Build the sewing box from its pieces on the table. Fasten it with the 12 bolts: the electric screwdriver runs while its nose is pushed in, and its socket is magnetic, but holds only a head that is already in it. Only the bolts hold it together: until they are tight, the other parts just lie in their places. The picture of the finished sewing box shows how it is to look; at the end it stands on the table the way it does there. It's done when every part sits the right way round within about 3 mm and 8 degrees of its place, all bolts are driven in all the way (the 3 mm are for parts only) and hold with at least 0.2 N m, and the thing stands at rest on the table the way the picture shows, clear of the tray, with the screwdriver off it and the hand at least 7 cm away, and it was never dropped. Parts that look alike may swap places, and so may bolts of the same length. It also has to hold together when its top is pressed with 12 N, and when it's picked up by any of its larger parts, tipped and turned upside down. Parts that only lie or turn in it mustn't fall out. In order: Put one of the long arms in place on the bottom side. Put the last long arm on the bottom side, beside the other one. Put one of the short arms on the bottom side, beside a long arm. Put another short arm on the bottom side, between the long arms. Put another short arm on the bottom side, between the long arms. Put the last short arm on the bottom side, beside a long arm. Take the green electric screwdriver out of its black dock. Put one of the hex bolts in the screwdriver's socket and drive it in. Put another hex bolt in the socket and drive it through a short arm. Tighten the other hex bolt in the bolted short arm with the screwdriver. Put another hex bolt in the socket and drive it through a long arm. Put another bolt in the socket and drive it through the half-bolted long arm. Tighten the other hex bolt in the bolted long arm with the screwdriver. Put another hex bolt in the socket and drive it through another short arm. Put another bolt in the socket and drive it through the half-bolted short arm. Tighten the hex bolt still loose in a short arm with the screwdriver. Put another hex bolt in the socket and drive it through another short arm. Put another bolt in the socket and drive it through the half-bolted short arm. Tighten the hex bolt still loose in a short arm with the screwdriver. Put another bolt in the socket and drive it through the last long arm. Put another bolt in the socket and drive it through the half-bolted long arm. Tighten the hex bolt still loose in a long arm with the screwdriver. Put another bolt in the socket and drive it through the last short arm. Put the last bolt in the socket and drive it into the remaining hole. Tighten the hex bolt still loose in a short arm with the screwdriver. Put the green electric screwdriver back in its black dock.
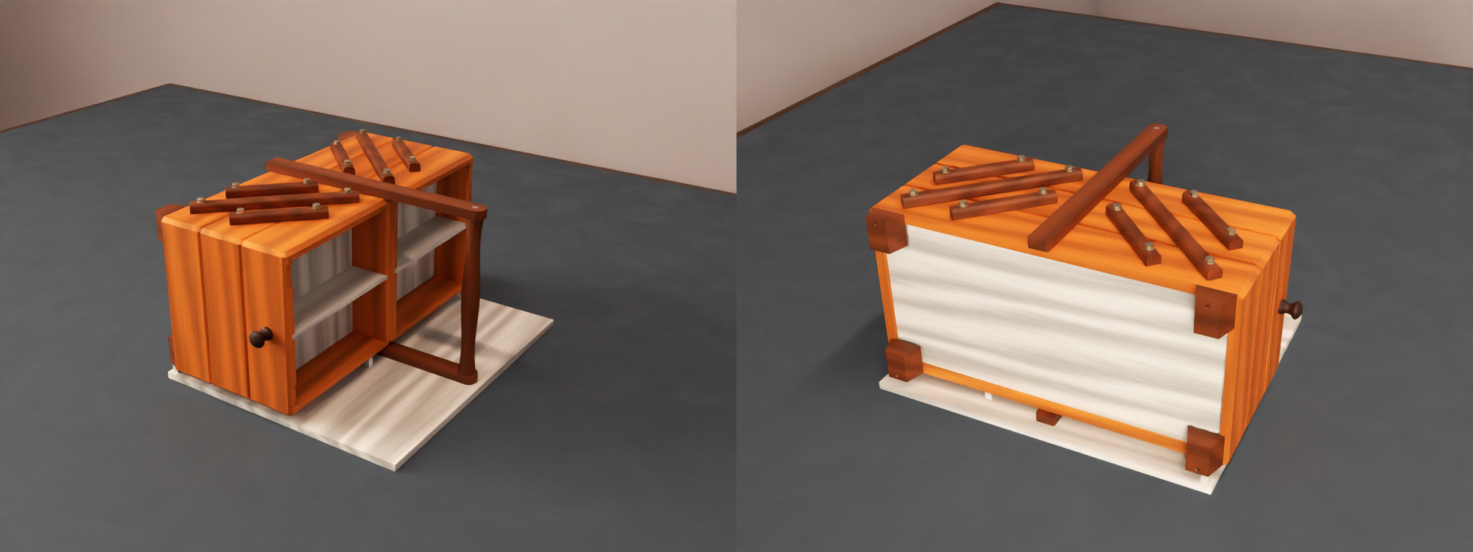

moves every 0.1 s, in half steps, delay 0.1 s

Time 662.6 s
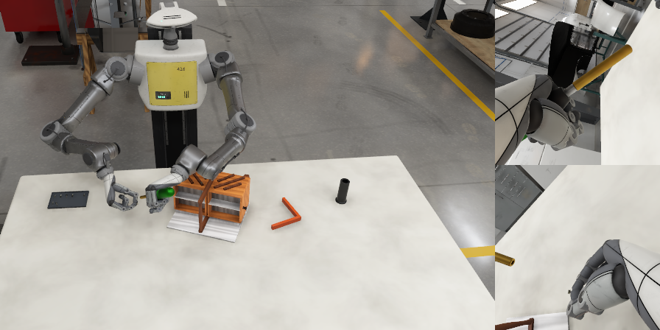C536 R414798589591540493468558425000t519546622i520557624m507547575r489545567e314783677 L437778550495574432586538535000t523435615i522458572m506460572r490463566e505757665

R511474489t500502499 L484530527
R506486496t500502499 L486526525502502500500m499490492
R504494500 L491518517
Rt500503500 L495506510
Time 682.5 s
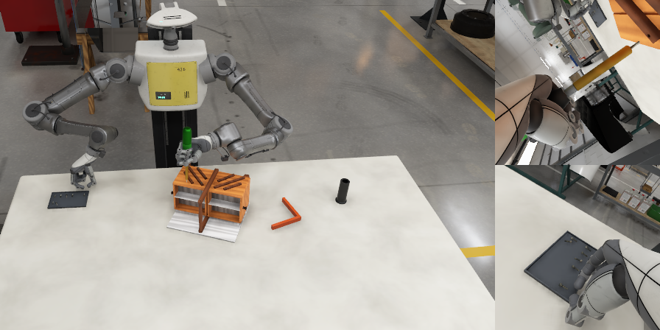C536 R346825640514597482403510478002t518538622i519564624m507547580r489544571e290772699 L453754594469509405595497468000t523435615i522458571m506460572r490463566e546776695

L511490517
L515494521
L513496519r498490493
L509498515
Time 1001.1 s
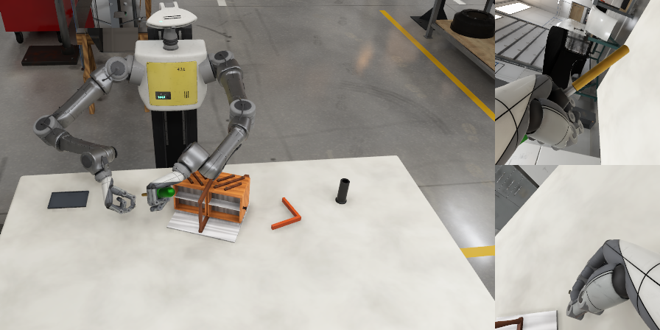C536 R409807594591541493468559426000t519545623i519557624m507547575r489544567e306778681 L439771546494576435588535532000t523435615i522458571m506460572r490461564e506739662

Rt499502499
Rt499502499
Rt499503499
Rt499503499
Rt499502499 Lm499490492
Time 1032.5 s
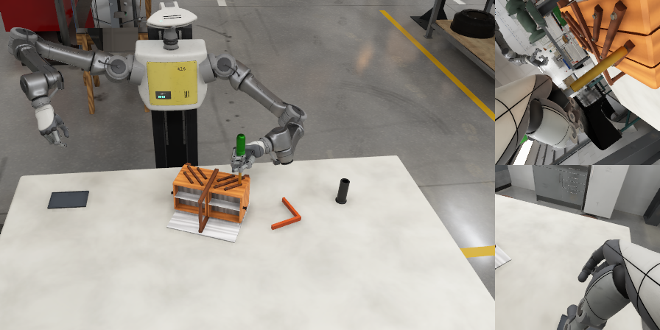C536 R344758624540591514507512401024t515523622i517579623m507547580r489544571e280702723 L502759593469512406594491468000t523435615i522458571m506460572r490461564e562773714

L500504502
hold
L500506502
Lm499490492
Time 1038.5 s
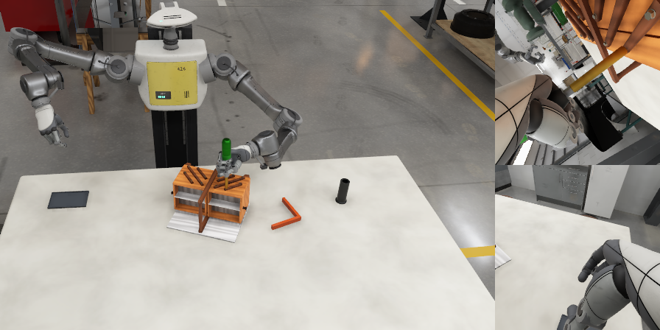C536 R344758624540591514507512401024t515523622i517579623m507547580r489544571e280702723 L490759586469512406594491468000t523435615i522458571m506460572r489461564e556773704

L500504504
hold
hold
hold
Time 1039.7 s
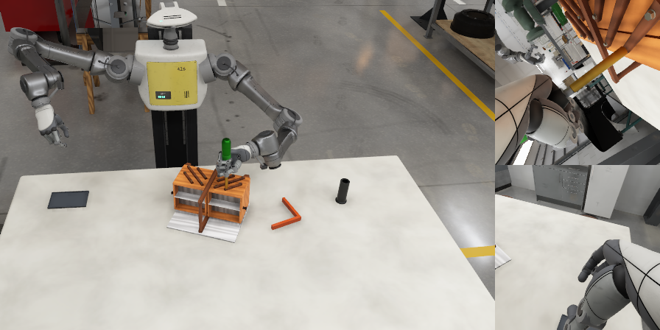C536 R344758624540591514506512401024t515523622i517579623m507547580r489544571e280702723 L490759586469512406594491468000t523435615i522458571m505460572r489461564e556773704

hold
hold
hold
hold
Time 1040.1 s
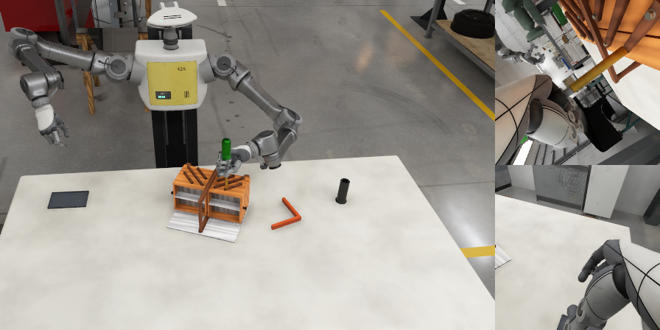C536 R344758624540591514506512401024t515523622i517579623m507547580r489544571e280702723 L490759586469512406594491468000t523435615i522458571m506460572r489461564e556773704

Lm501490492
hold
hold
hold
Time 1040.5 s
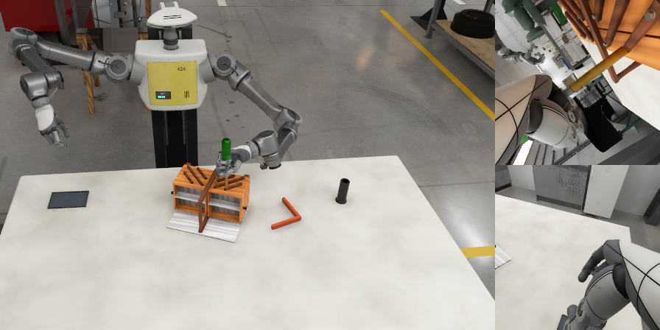C536 R344758624540591514507512401024t515523622i517579623m507547580r489544571e280702723 L490759586469512406594491468000t523435615i522458571m506460572r489461564e556773704

hold
hold
hold
hold
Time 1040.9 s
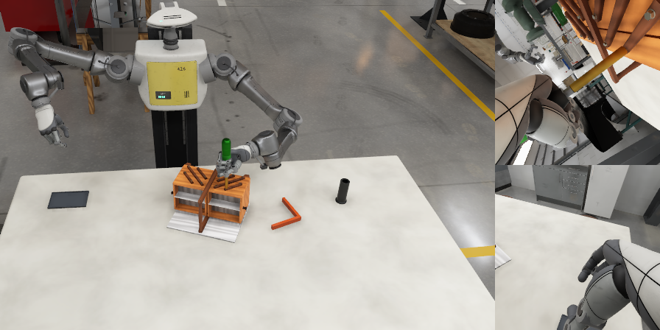C536 R344758624540591514507512401024t515523622i517579623m507547580r489544571e280702723 L490759586469512406594491468000t523435615i522458571m506460572r489461564e556773704

hold
Lm500490492
Lr500492494
hold
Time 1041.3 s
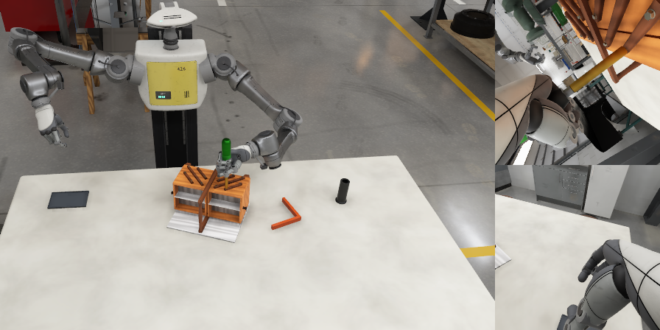C536 R344758624540591514507512401024t515523622i517579623m507547580r489544571e280702723 L490759586469512406594491468000t523435615i522458571m506460572r489461564e556773704

hold
hold
hold
hold
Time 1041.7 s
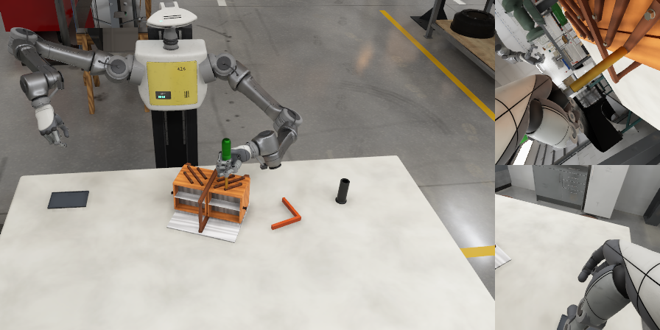C536 R344758624540591514506512401024t515523622i517579623m507547580r489544571e280702723 L490759586469512406594491468000t523435615i522458571m506460572r490461564e556773704

Lm499490492
hold
hold
hold
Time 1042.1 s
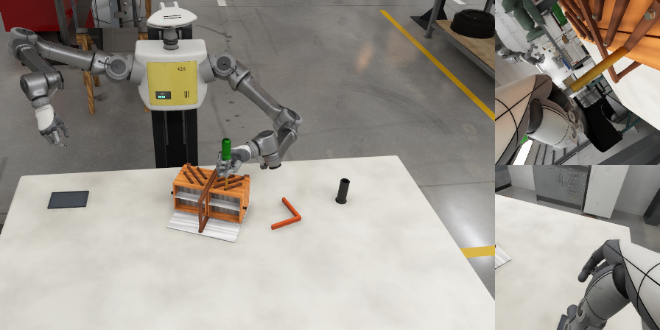C536 R344758624540591514507512401024t515523622i517579623m507547580r489544571e280702723 L490759586469512406594491468000t523435615i522458571m505460572r490461564e556773704

hold
Lr499492494
hold
Lm500490492
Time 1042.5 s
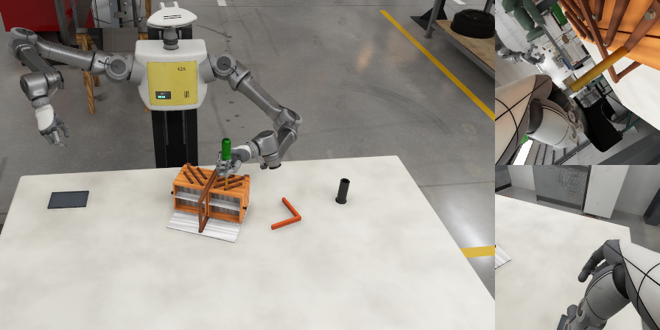C536 R344758624540591514506512401024t515523622i517579623m507547580r489544571e280702723 L490759586469512406594491468000t523435615i522458571m505460572r490461564e556773704

hold
hold
L500500502
L502492502
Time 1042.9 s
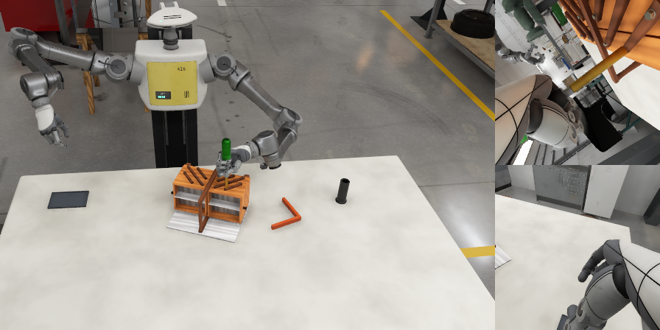C536 R344758624540591514507512401024t515523622i517579623m507547580r489544571e280702723 L490759586469512406594491468000t523435615i522458571m506460572r490461564e556773704

L502486502m501490492
L500480504
L502468504
L507466509r499493493
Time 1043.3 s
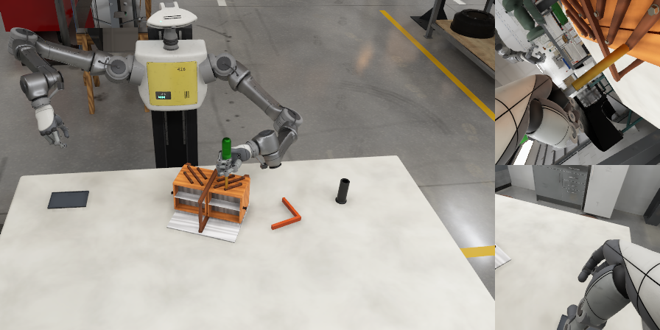C536 R344758624540591514506512401024t515523622i517579623m507547580r489544571e280701723 L490756586469511405594491468000t523435615i522458571m506460572r490461564e557771704

L519474513500496500500i500492490
L549478523500492500500
L574480535500490500500
L589484542500488500500m499490492
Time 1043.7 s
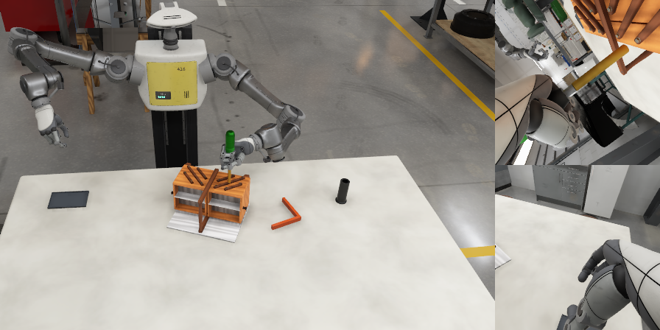C536 R344758624540590514507512401024t515523622i517579623m507547580r489544571e280701723 L497751589473510404596491472000t523435615i522458571m506460572r490461564e563768711

L591492544502488500500
L593498542502488500500
L592500540500486500500
L586500540500486500500
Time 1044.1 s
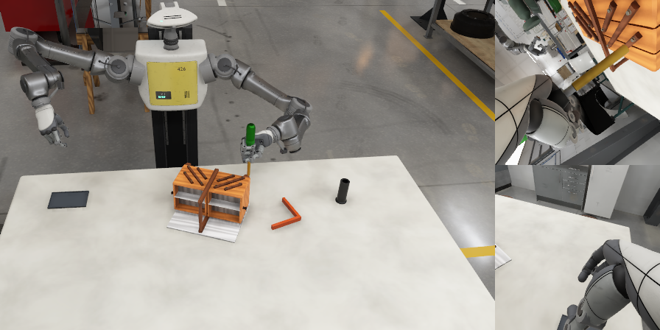C536 R344758624540590514507512401024t515523622i517579623m507547580r489544571e280701723 L518750598482510402598491481000t523435615i522458571m506460572r489461564e571767726

L576500537502488500500r499492494
L550500525502492500500
L525500514
L510498505500498500500
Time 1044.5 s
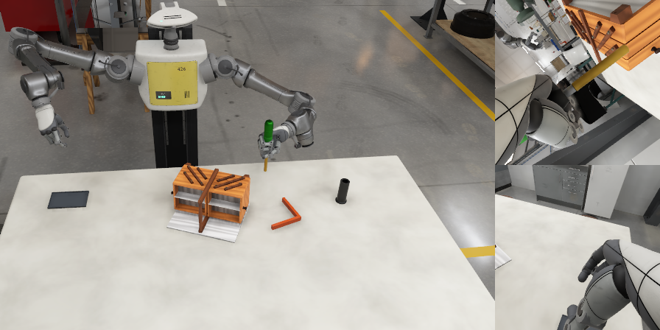C536 R344758624540591514506512401024t515523622i517579623m507547580r489544571e280702723 L532750605489510401599492488000t523435615i522458571m506460572r489461564e574766735

Li501493490
hold
hold
hold
hold
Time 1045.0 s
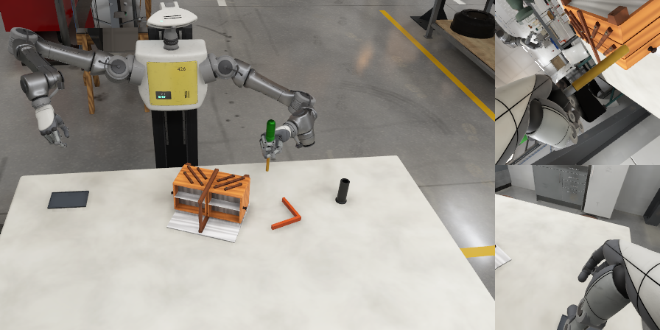C536 R344758624540591514506512401024t515523622i517579623m507547580r489544571e280702723 L533751605490510401599492489000t523435615i522458571m506460572r489461564e574767735

hold
hold
L500498502502500500500m500490493
hold
hold
L498496504
hold
Lm500490492
hold
hold
hold
hold
hold
hold
hold
Lr500492494
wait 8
Lr499492494
hold
hold
hold
hold
hold
hold
hold
Lr498493493
hold
hold
hold
hold
hold
Lr500492494
hold
hold
hold
hold
hold
hold
L506498504502498500500
L513500509
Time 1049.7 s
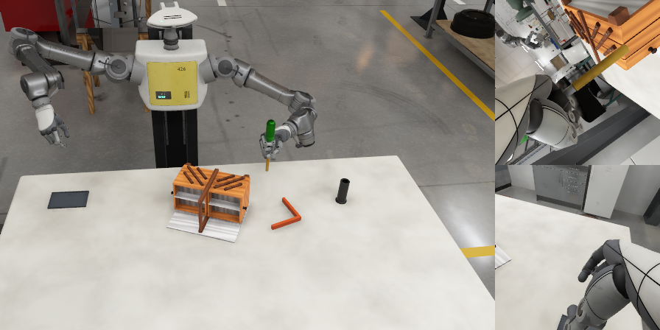C536 R344758624540591514506512401024t515523622i517579623m507547580r489544571e280702723 L533751605490510401599492489000t523435615i522458571m506460572r490461564e574766736

L537504520502496500500
L562508532500490500500
L580512539500488500500
L585514542502488500500
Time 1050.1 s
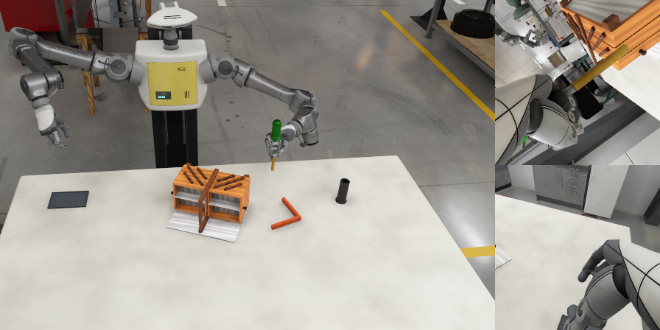C536 R344758624540590514507512401024t515523622i517579623m507547580r489544571e280701723 L546753611496510401600492495000t523435615i522458571m506460572r490461564e575767744

L587514542502486500500r499492494
L589512542500486500500
L589512544500486498500
L591514544502484498500
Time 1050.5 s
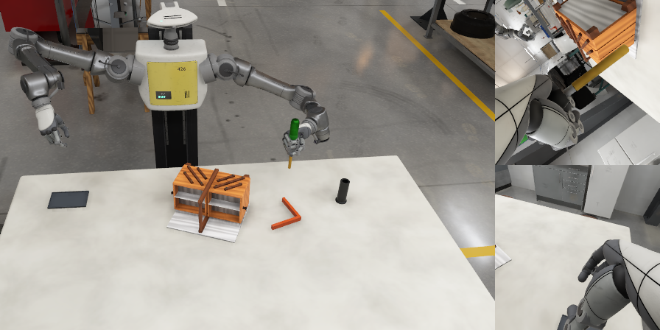C536 R344758624540590514506512401024t515523622i517579623m507547580r489544571e280702723 L566756621506510401600491505000t523435615i522458571m506460572r490461564e576768756

L591514542502484500500e498510538
L592514540502486500500
L589516542502486500500m500490492
L587516544500486500500
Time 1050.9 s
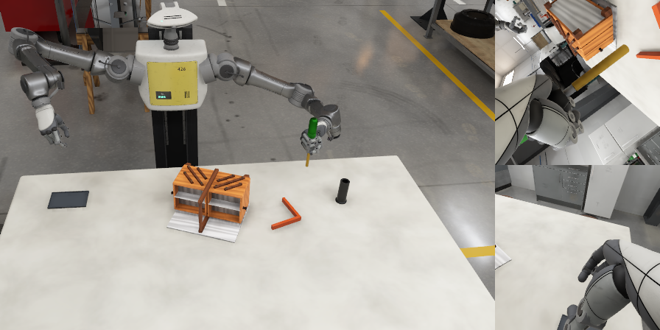C536 R344758624540591514506512401024t515523622i517579623m507547580r489544571e280702723 L584760629515511402599491514000t523435615i522458571m506460572r490461564e576770764

L587518544500486500500
L587518542502484500500
L584514540502486500500
L576510537502488500500
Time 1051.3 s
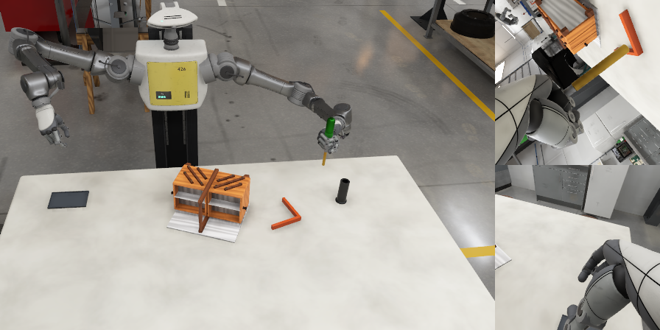C536 R344758624540591514506512401024t515523622i517579623m507547580r489544571e280702723 L607764640526510404597491525000t523435615i522458571m506460572r490461564e575771769

L552506525502490500500
L527500514
L510498507502496500500
hold
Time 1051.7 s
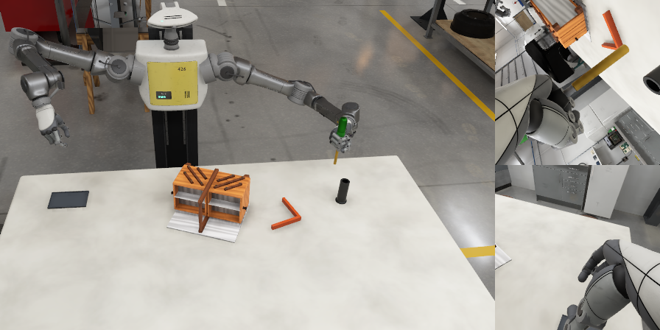C536 R344758624540591514506512401024t515523622i517579623m507547580r489544571e280702723 L615766643530510405595491529000t523435615i522458571m506460572r490461564e575770770

hold
hold
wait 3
Lm499490492
L498496502500500502500
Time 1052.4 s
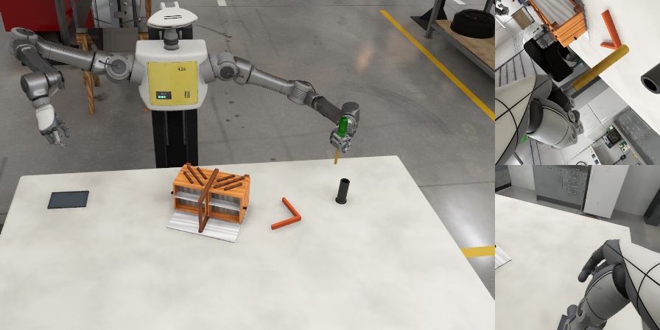C536 R344758624540591514506512401024t515523622i517579623m507547580r489544571e280702723 L615766643530511405595491530000t523435615i522458571m506460572r490461564e575770770

Li500492490
hold
hold
Lm500490492
hold
hold
hold
hold
hold
hold
Lm500490492
hold
hold
Li501493490
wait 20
L498496496
L501496488
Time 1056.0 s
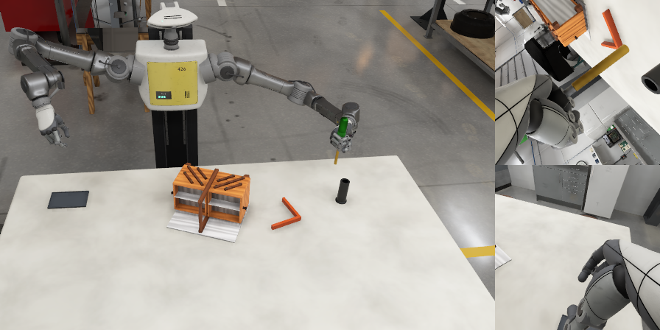C536 R344758624540591514506512401024t515523622i517579623m507547580r489544571e280702723 L615766643530510405595492530000t523435615i522458571m506460572r490461564e575771769

L508496470
L515494455
L518494445
L522496441
